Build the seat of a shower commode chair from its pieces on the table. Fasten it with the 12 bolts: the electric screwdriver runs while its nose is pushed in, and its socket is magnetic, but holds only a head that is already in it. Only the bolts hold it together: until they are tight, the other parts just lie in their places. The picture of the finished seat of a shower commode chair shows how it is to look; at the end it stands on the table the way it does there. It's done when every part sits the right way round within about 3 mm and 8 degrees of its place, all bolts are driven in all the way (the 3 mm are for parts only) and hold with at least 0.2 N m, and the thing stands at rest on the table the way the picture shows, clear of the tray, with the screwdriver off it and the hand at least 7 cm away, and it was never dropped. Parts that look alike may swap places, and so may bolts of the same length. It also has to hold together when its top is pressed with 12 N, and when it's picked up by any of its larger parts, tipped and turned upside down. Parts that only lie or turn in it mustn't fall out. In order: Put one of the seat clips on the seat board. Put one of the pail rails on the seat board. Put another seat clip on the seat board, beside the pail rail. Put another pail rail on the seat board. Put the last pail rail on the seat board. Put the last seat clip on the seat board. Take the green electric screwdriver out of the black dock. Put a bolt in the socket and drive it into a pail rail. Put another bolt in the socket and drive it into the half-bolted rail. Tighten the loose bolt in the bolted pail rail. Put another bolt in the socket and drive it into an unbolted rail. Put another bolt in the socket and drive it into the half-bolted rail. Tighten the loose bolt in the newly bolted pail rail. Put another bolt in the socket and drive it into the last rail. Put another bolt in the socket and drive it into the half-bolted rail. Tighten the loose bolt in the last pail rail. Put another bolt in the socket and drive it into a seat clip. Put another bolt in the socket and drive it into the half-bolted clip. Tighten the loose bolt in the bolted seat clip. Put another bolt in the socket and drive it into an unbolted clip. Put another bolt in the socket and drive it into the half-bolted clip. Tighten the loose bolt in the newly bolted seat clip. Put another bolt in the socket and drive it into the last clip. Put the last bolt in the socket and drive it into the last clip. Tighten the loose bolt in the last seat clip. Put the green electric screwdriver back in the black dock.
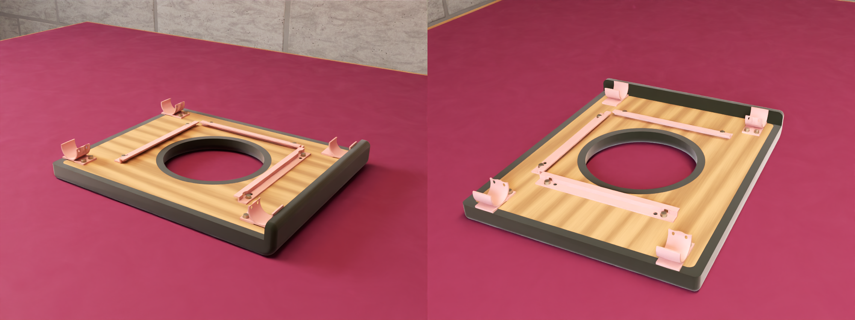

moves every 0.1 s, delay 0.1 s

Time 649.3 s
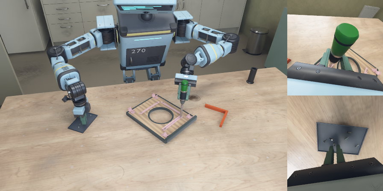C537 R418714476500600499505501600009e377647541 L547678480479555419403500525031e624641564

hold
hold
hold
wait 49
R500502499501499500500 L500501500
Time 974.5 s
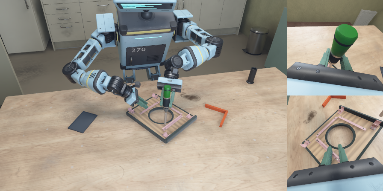C537 R498694493572569506509499400040e395665532 L523664450479555419403500526031e594636543

R474463497
R474466496 L500499501
R478470497e486483504
R483476499
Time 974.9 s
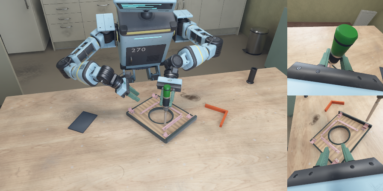C537 R488681492572569506509500400040e388658534 L522664450479555419403500526031e594636543

R489484500
R493491500
hold
hold
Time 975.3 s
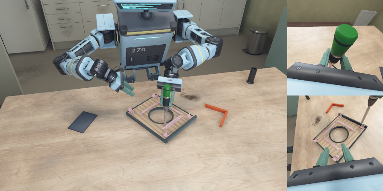C537 R484674492572569507509500400040e386656535 L522664450479555419403500526031e594636543

hold
hold
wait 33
L504499502501499500500
L511499506502497500500
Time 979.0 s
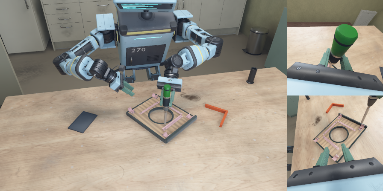C537 R484675491572569507510500400040e386656535 L524664450480555419403500524031e594636543

L522498511503494501500
L533497516504491501500
L541496520505489501500
L546496522506487501500
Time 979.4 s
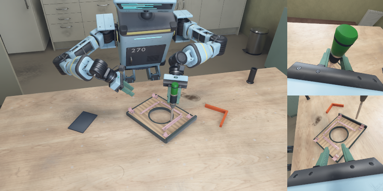C537 R484675491572569507510500400040e386656535 L538663458490560421401497511031e603635548

L548497523506486501500
L548498525506486501500
L547497525506487501500
L546495525505486501500
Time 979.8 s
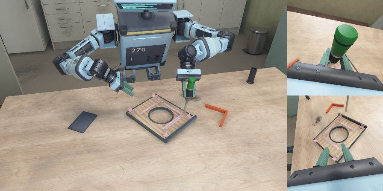C537 R484675491572569507510500400040e386656535 L556662467502566425400496493031e615633556

L546495525505486501500
L546496526505486501500
L547496526504486500500
L547496526504486500500
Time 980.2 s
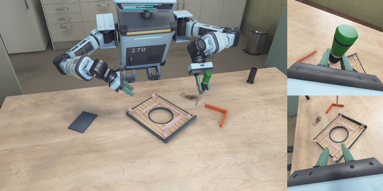C537 R484675491572569507510500400040e386656535 L576660478516571431404496472031e625631566

L547496526504485500500
L546496526503485499500e517494524
L545495527502485499500
L546495529502486499500
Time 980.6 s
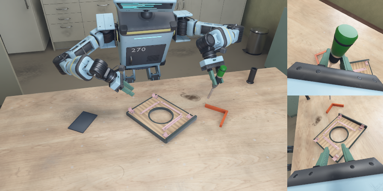C537 R484674491572569506510499400040e386655535 L596659489531573439412497452031e633629577

L545497531503486499500
L542496532502485499500
L540496532501485499500
L539495530501485498500
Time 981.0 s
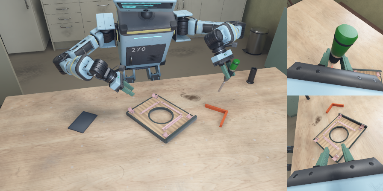C537 R484675491572569507510500400040e386655535 L616657505545574451426500432031e639630589

L540494531501486498500
L540494534501486498500
L539494536500485498500
L536494537500485497500
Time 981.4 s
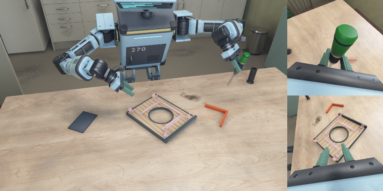C537 R484674492572569507510500400040e386655535 L633655519557573462442503418031e643631601

L535494538500486497500
L535493540500486497500
L534494540499486496500
L533495539499486496500
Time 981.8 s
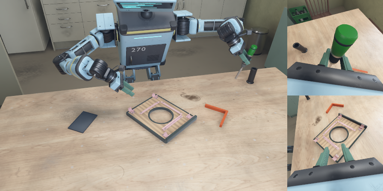C537 R484674492572569507510500400040e386655535 L648653536567570475461504408031e645632615

L534496539499486496500
L535496539499486496500
L534496540498486495500
L533494540498486494500e497508530
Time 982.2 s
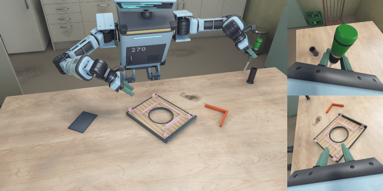C537 R484675492572569507510500400040e386655535 L661652551574565486478504402031e645634630

L533494539498487494500
L534495539498487495500
L534495538498487494500e494506527
Re500498501 L533496537498488494500
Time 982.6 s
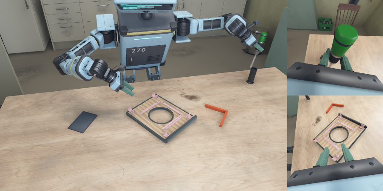C537 R484675492572569507509500400040e386657535 L678650570582558501500502400031e643637642

L525500528498491495500e494506519
Re499497501 L513508516499494497500
L504513507500497498500e498506505
Re499496501 L501507502
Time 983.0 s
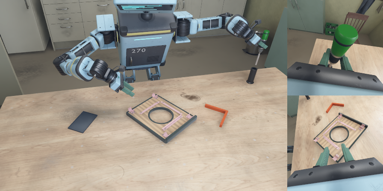C537 R484674491572569506509499400040e386656535 L683652576584554507508500400031e641637648

L499506501e500504501
hold
hold
hold
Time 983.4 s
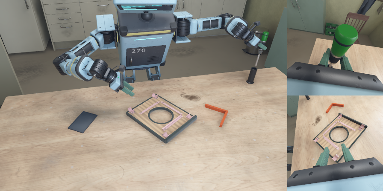C537 R484674491572569507509500400040e386656535 L683654577584554507508500400031e641638649

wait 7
L500500500
L499506500
L499515501
L499524501
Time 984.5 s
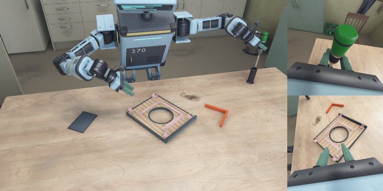C537 R484675492572569507510500400040e386656535 L683657577584554507508500400031e640638649

L501530501
L501533501
L500533502
L500530502e500503501
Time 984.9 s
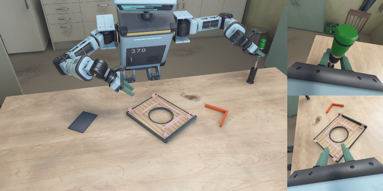C537 R484675492572569507510500400040e386656535 L683671577584554507508500400031e640637651

L500526501
L500518500
L499511500
L499505499
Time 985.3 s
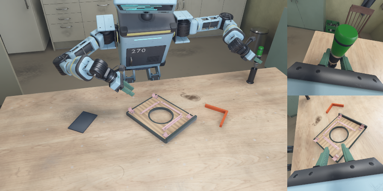C537 R484675492572569507510500400040e386656534 L683680578584554507508500400031e640638650

hold
hold
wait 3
L499501500
L499503500
